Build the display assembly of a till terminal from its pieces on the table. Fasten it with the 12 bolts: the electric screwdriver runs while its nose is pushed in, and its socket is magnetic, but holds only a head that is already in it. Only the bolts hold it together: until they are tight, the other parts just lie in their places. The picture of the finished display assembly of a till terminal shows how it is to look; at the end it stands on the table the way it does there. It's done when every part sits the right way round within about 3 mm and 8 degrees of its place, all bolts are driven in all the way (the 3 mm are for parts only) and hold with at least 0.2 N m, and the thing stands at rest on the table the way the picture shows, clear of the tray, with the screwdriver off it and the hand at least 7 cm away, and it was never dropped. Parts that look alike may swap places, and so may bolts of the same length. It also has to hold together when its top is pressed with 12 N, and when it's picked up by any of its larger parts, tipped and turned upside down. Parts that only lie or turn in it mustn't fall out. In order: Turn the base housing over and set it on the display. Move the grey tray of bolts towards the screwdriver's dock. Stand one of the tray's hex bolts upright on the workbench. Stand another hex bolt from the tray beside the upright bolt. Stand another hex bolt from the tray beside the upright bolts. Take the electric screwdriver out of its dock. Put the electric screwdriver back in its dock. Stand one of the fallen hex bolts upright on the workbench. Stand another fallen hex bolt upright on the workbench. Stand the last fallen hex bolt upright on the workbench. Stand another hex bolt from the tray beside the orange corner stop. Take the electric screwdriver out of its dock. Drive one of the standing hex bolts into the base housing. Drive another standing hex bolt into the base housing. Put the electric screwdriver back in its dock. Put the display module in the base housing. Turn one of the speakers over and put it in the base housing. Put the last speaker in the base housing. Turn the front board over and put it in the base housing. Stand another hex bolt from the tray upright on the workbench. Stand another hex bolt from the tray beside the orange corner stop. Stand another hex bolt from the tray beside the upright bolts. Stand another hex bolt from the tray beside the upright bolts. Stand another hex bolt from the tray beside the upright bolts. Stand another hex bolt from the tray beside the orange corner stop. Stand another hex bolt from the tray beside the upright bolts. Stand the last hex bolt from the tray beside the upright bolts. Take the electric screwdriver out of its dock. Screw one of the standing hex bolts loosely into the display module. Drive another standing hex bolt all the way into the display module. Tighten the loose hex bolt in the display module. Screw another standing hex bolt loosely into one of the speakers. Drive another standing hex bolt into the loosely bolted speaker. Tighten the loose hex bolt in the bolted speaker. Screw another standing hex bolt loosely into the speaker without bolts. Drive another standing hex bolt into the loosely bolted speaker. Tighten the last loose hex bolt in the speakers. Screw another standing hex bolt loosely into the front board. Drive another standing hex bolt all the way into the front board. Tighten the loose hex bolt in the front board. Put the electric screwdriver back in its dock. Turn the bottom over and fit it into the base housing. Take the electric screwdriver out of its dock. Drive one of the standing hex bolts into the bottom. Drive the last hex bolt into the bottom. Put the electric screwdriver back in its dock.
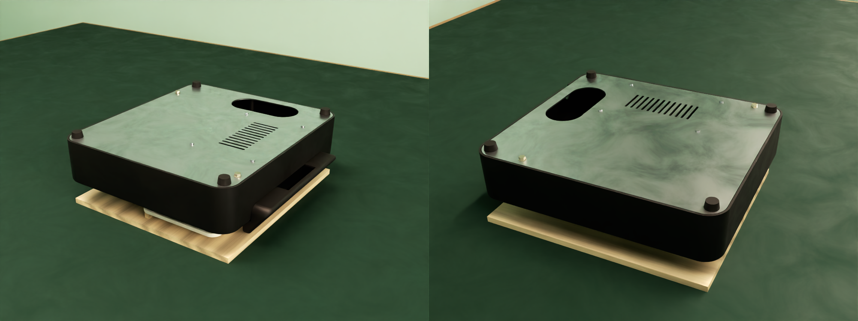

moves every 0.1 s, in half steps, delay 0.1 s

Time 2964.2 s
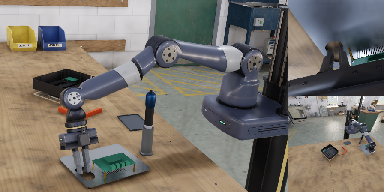C520 R466666527523592469581500559017e521577582

hold
hold
hold
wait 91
R502492502
R502484502
